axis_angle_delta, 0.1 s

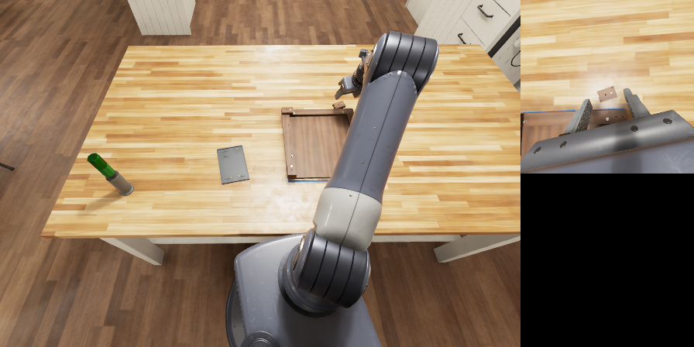R 658 -346 840, 45 -5 -89, 2 -100 7, 60. Base. Camera 7 137 1481, 50 -11 -86, -22 -98 0

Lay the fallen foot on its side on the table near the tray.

position: 0.4 0.3 -0.3; rotation: 0.20 0.29 -0.94 15.5; gripper: 5.8
base: 0.0 0.0 0.0
